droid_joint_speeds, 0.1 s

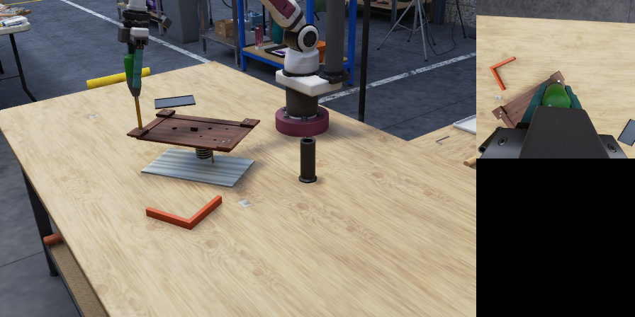R joints 3 34 65 -22 80 -24, 527 -25 265, 21 1 -98, -4 -100 -2, 37. Camera 957 1205 667, -45 -77 -45, -84 53 -6

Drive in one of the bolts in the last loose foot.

[0.00, 0.00, 0.00, 0.00, 0.00, 0.00, 0.66]
